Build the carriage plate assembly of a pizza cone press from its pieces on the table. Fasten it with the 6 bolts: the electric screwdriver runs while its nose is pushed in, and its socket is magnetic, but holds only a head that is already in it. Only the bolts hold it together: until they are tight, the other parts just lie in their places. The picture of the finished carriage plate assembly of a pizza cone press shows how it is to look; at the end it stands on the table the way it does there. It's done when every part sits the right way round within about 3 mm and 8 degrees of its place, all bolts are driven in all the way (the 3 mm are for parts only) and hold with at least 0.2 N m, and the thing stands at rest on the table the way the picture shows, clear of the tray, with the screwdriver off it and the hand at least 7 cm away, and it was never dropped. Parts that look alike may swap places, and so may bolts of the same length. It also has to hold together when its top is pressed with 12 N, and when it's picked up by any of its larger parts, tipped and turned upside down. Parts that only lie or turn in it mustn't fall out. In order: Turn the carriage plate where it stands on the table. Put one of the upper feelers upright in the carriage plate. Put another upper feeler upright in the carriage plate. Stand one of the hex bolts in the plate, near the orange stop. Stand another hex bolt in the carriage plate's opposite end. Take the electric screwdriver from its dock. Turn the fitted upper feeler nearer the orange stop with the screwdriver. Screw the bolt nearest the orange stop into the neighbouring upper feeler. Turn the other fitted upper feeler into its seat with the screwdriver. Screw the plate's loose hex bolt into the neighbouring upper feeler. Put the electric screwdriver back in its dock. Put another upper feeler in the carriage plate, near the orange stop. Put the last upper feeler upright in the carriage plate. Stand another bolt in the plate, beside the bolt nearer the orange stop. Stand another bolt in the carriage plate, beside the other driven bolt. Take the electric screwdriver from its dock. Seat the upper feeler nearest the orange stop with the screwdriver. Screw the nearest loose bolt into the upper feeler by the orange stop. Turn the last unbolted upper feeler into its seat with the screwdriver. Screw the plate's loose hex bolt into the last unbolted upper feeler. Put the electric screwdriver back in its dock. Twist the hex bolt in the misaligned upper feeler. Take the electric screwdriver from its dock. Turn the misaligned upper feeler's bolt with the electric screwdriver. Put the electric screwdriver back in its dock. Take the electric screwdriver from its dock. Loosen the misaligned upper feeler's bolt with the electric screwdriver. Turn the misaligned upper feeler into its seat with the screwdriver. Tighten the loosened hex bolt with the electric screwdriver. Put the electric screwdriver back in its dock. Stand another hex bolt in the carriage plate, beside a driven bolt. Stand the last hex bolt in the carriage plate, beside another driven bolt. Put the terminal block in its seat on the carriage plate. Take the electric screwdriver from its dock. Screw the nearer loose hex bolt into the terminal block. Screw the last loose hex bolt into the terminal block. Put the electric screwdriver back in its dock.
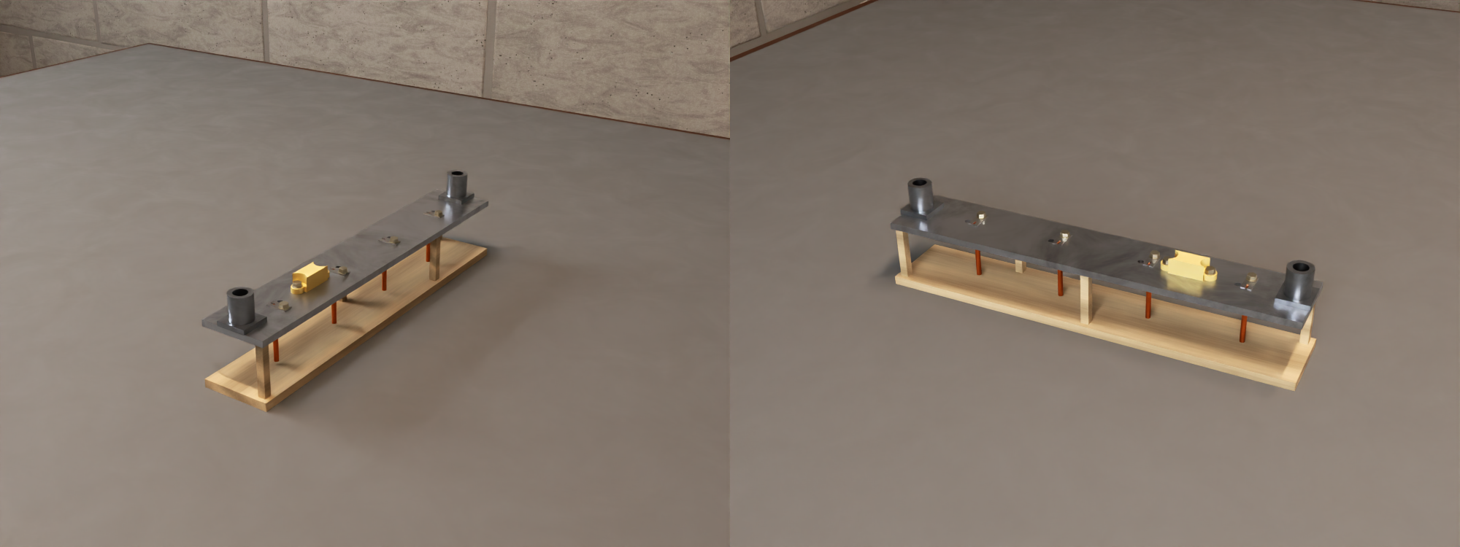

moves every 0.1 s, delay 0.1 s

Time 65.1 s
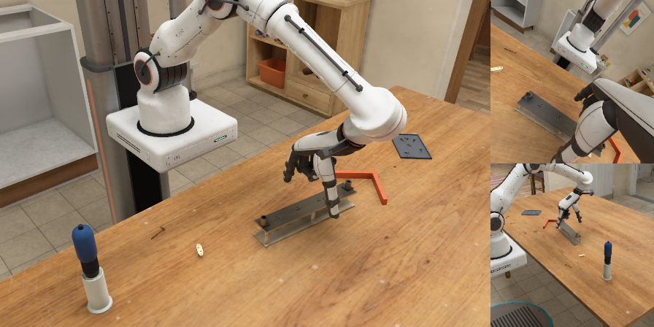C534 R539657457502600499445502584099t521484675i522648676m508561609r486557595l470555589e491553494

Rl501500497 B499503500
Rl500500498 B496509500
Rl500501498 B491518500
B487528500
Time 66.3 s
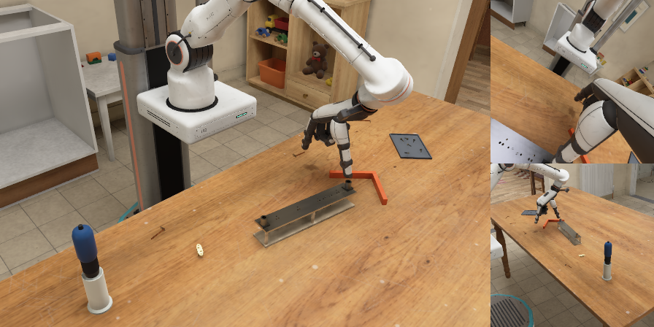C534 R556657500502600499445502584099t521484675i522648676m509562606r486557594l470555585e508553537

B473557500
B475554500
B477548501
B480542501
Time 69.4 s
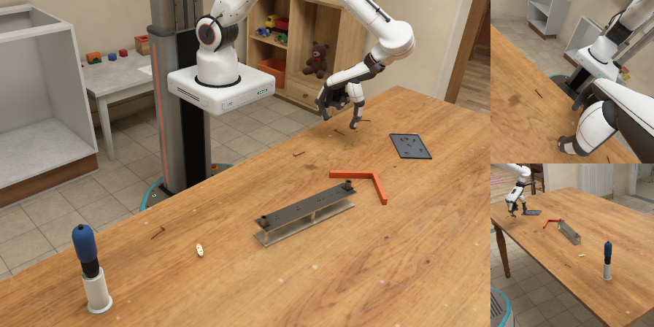C534 R573659553502599490418508556045t521518677i522607669m509562606r486557594l470555585e527546594

R499506513497483501500t501507485i502490497
R499506513498483501500t500505489i501489500
R500505513498483501500t501507494i501488500
R500505513498483501500t501511496i500495500
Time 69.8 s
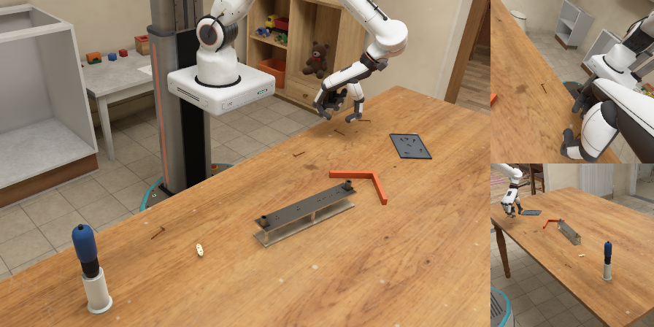C534 R573662558504599486406508532026t523530659i525593656m509562606r486557594l470555585e527543601

R499505514499482501500t502510498i501495500
R499505514499483501500t501507499i500497500
R499505513499483501500t500508500
R499506512499483501500t500506500
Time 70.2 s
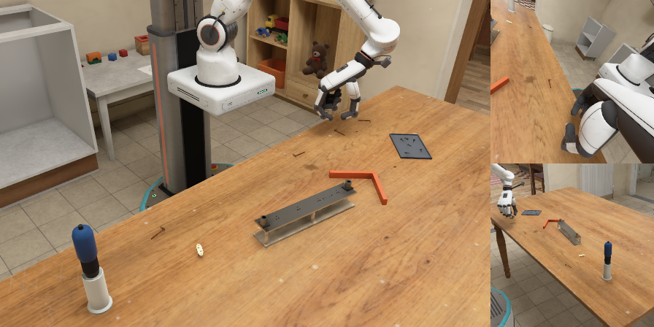C534 R573665564507599486400507502010t524542655i526584657m509562605r486557594l470555585e526541607

R498506511499483501500t500503498i501494497m500500498r500501498l500500498
R498506512499482501500t501508496i502488494m500499495r500500496l501500496
R499504512499482501500t502511494i503486492r500500496l501501496
R499505513500483501500t501509497i501492496m500500495r500500496l501501496
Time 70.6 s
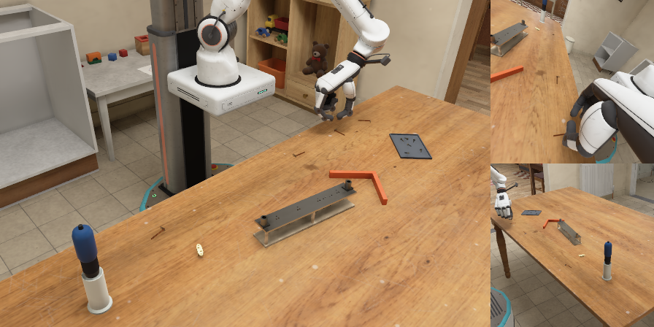C534 R573668569509599486403505475000t524548653i526578654m509561603r486557592l470556583e524539613

R499505513500483501500t499498503i498510505m500500503r500500503l500500503
R498506513500483502500m500500503r500500503l500499504
R498506512501484502500t499496503m500500503
R498507511501486501500m500501503r500500502
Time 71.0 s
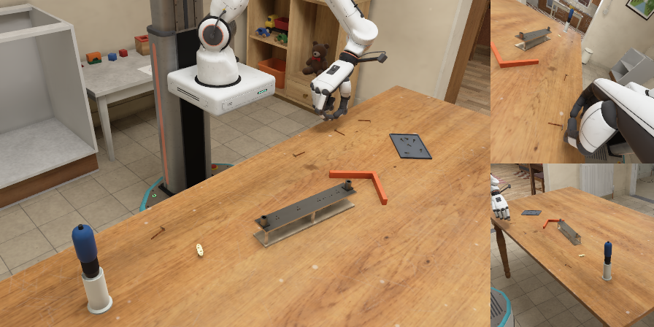C534 R572671574510599489413503450000t524552653i526580656m509561602r486557592l470556583e522537617

R499507509500489500500
R499506505500494500500
R499504501
Ri500499500
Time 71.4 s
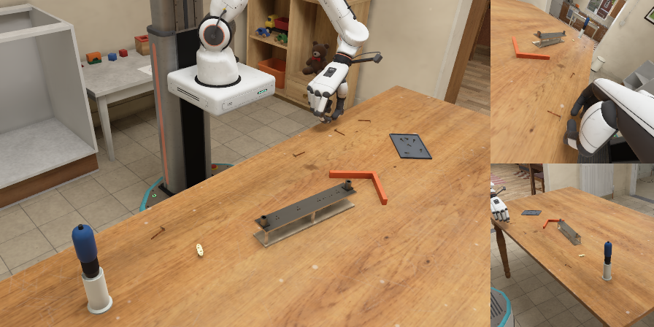C534 R572674578510599491423502436001t524550654i525583657m509561605r486557594l470555584e521536620

hold
hold
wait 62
R499500499
R501501496500499500500
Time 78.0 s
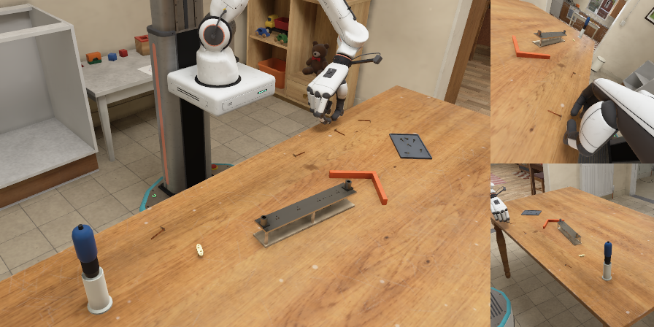C534 R572675578510599491423502436001t524550654i526583657m509561605r486557594l470555584e521536620

R504503492500498500500
R507504488500497500500
R507505487500497500500
R506506489500497500500
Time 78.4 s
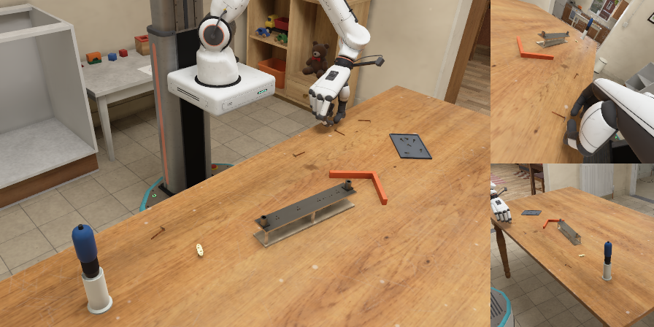C534 R575676575510599491425502434001t524550654i526583657m509561605r486557594l470555584e523537618

R505506492
R503505495
R500505497500499500500
R499505499
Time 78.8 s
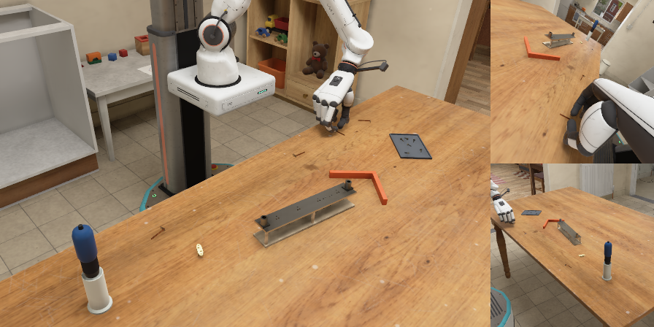C534 R577679571510599492427502432001t524550654i526583657m509561605r486557594l470555584e526539617

R499504501
R499502501
hold
hold
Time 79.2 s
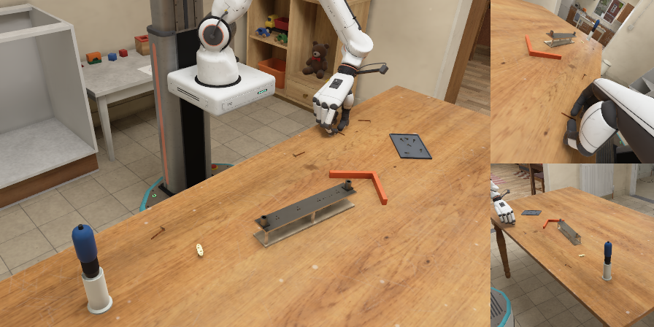C534 R577681571510599492427502432000t524550654i526583657m509561605r486557594l470555584e527540616

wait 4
R499500500500500499500t501501501
Rt500503500i500497500
Rt500505500i500495500
hold
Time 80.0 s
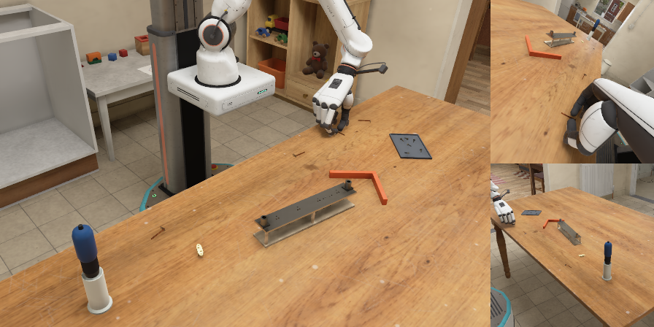C534 R577681571511599492427502432000t524552654i526581657m509561605r486557594l470555584e527540616

Rt500504500i500495500
Rt500503500i500495500
Rt500503500
R499499500t500499500i500499500
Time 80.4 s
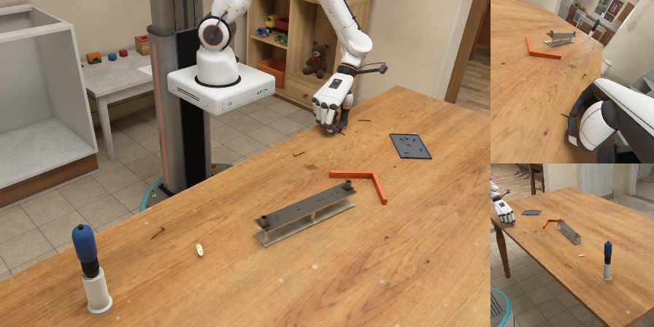C534 R577681571511599492427502432000t524557654i526576657m509561605r486557594l470555584e527540616

Rt500501499i500498499m500500499r500500498l501500499
R499500500t501502498i501497498m500500496r500500496l501501496
Rm500500495r500500496
Rm500500495r500500496l501501496
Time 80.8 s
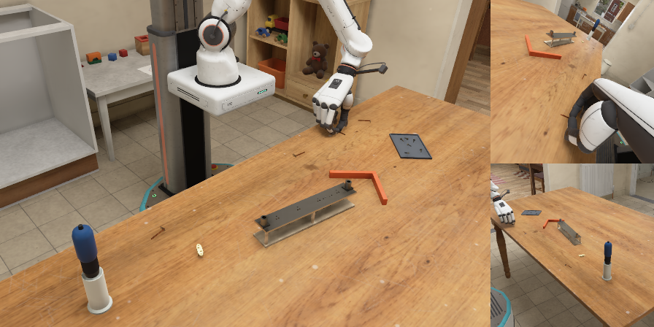C534 R577681571511599492427502432000t524557654i527575656m509562602r486557591l470556582e527540616

Rm500500495r500500496l500501497
Rm500500496r500501496l500501497
Rm500501496r500501497l500501497
Rr500501497
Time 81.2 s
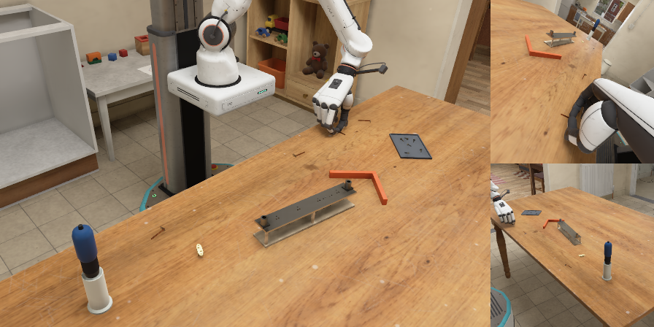C534 R577681571511599492427502432000t525557654i527574656m509562596r486557586l470557578e527540616

Rr499502498
R499498500
R498496500
R498493499
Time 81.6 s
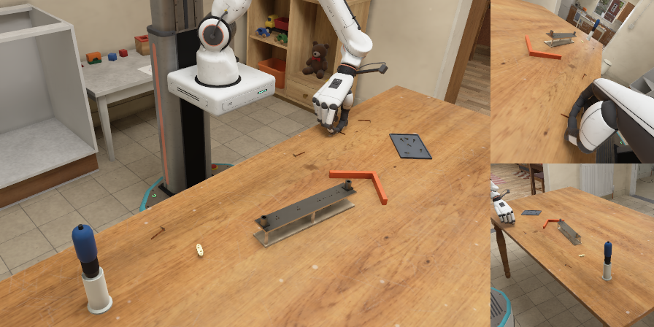C534 R577681571511599492427502432000t525557654i527574656m509563595r486559584l469558576e527540616

R499489499
R499487500
R499489500
R499493500
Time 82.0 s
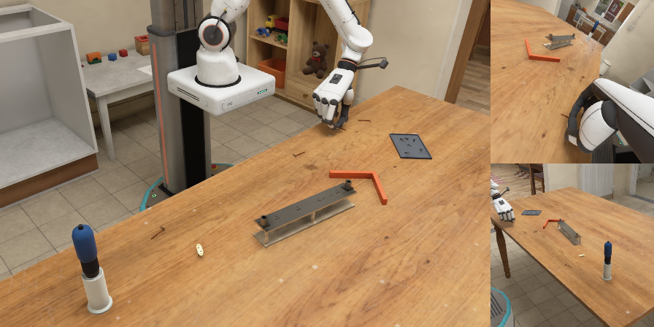C534 R577676571511599492427502431000t525557654i527574656m509563595r486559584l469558576e524538617

hold
R499499500499500500500
hold
hold
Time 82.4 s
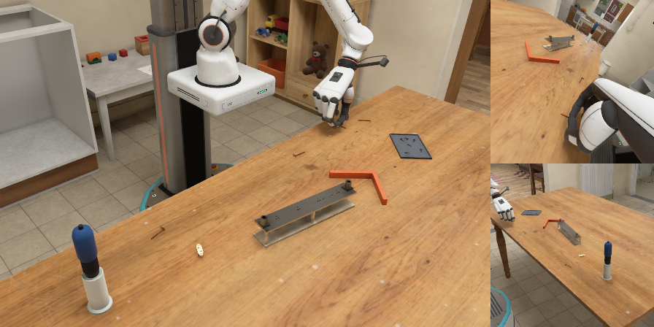C534 R577675571511599491427502431000t525557654i527574656m509563595r486559584l469558576e523537617

hold
hold
Rt500502499
Ri500499500
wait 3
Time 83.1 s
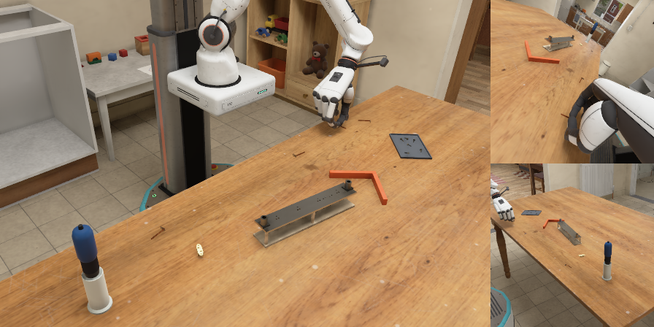C534 R577675571511599491427502431000t525557654i527574656m509563595r486559584l469558576e523538617

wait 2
R499498499
R499495499
R499493497501502499500
R498493491502508497500
R496494486504513495500
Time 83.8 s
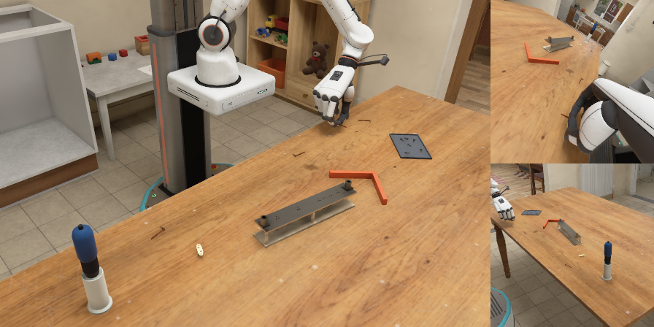C534 R577674570511599491426502432000t525557654i527574656m509563595r486559584l469558576e522537617

R496496485505515494500
R496497485505515494500
R496497485505516494500
R496497484505517494500
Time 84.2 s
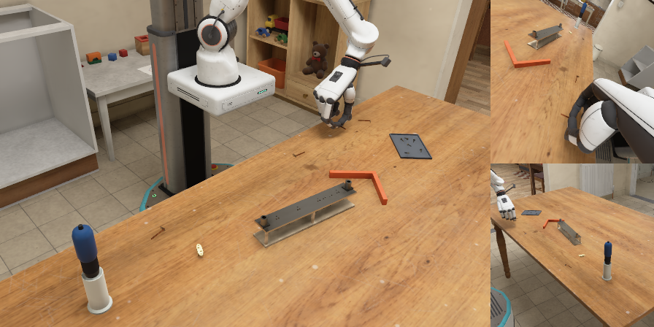C534 R576672565517598494416512448000t525557654i527574656m509563594r486559584l469558576e521536612

R496497484506516494500
R495497485506516493500
R496496484505516493500
R496496484505516493500
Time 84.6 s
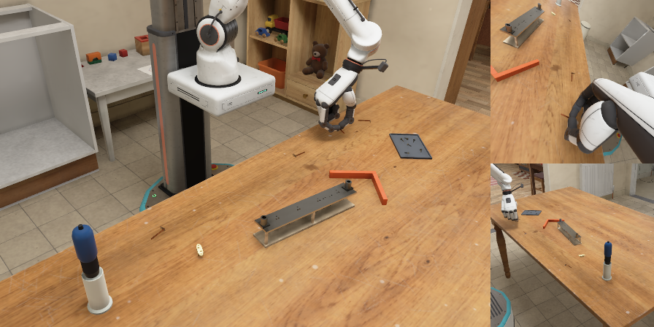C534 R575672558526596497406525475000t525557654i527574656m509563594r486559584l469558576e518536607

R496497483505516493500t500503499
R496496483505516493500
R496496484505516493500
R496496483505516493500
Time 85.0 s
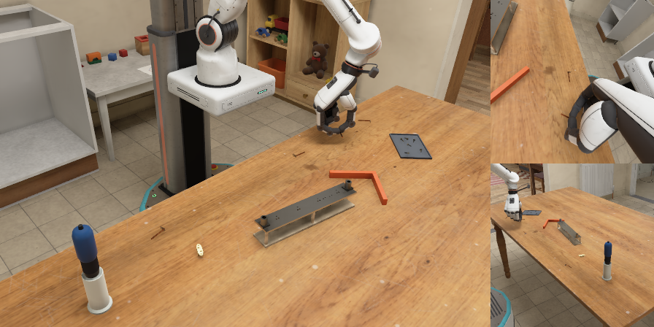C534 R575670552535593497407535502000t525557654i527575656m509563594r486559584l469558576e516537601

R495497483505516493500
R495497483505516493500
R495496482504515493500
R495496482504515493500
